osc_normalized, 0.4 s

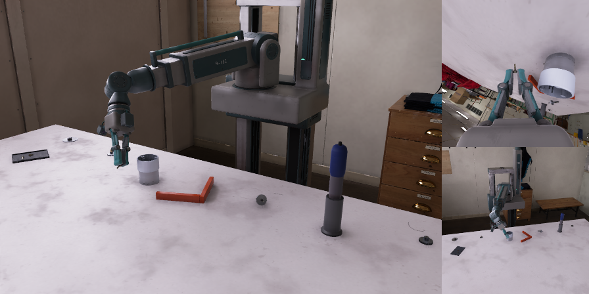R 635 -93 82, 43 42 -80, -90 18 -39, 8. Base. Camera 1390 753 515, -78 -53 -34, -56 83 0

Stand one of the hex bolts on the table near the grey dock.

[-0.048, 0.561, -0.010, 0.211, -0.011, 0.083, 1.00, 0.000, 0.000, 0.000]
